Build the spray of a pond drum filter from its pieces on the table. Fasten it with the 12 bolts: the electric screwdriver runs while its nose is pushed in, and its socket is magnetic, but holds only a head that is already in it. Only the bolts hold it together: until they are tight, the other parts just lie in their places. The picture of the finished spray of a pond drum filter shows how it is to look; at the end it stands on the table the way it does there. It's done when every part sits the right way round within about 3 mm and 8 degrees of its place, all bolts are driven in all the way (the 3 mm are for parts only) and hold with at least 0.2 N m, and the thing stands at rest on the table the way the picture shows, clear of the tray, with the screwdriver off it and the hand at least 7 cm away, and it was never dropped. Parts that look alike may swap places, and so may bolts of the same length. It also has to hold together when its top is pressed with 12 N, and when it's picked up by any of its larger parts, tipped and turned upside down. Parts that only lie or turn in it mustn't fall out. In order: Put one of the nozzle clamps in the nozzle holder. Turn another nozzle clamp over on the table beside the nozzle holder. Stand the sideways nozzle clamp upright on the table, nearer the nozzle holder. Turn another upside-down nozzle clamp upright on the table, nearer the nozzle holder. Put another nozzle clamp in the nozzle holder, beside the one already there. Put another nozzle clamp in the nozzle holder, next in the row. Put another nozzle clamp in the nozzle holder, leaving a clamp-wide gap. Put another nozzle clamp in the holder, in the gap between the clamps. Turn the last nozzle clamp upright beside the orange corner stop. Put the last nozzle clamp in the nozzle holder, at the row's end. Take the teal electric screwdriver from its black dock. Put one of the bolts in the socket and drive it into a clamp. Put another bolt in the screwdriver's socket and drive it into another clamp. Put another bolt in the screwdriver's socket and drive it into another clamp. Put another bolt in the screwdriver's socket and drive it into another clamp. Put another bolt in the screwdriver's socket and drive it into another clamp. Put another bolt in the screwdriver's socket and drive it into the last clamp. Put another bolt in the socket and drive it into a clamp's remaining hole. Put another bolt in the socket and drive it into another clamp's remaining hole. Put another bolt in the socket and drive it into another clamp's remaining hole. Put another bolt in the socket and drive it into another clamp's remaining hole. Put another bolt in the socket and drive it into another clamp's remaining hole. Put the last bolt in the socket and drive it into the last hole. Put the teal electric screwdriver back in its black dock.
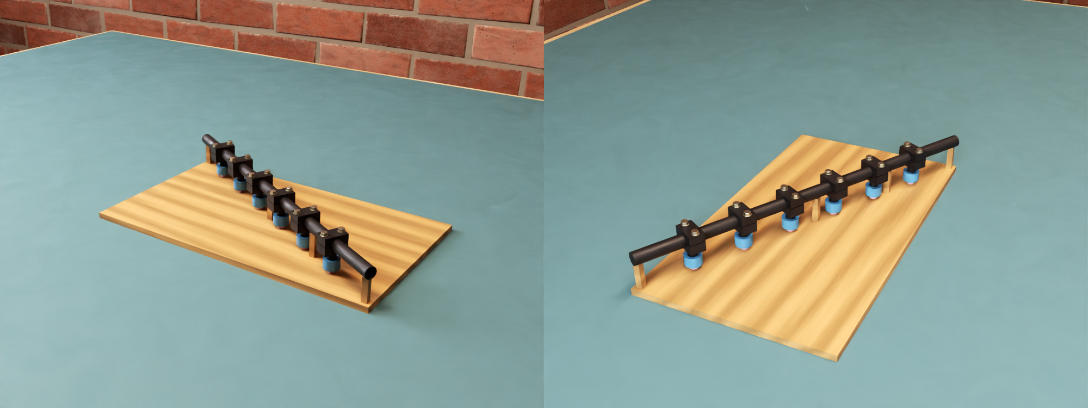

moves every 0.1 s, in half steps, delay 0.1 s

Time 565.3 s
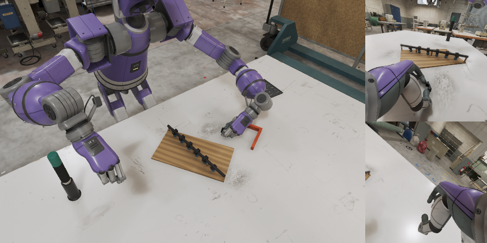C544 R455639349500600500574500432021t517522606i517571608m507544574r490541566e380616406 L549705453442578524539501592010t516471606i518436607m506456566r490458559e558652527

Lt500506500i499495500m500500502r500500502
Lm500501505r500502504
Lm500500505r500502505
L500502500m500500505r500502506
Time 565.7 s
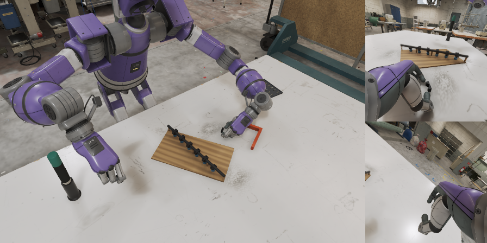C544 R455639349500600500574500432021t517522606i517571608m507544574r490541566e380616406 L549705454442578524539501592018t516477606i517431607m506456570r490460561e558652527

Lt501500500r500500505
Lm500500502r500500505
Lr500499505
Lr500498504
Lr500498503
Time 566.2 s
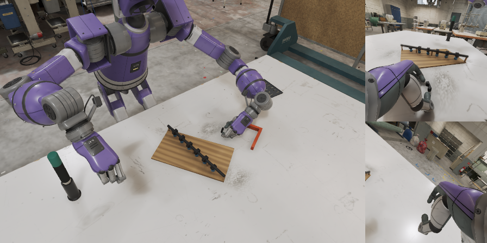C544 R455639349500600500574500432021t517522606i517571608m507544574r490541566e380616406 L549705454442578523538501592019t517477606i517430607m506456574r490461567e558652527

hold
Lr501499501
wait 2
Lr500499500
hold
Lr500499499
hold
Lr500500499
hold
Lr500500499
